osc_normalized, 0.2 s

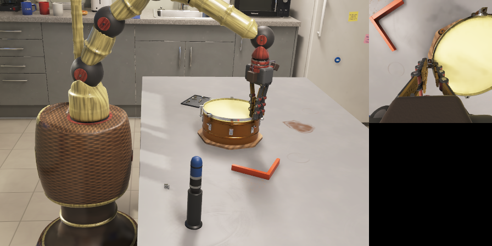R 665 -208 138, 1 0 -100, -56 83 0, 15. Base. Camera 264 -1623 694, 9 92 -39, 100 -8 3

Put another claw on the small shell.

[-0.003, 0.000, -0.010, 0.000, 0.000, 0.000, 0.99, 0.000, 0.000, 0.000]
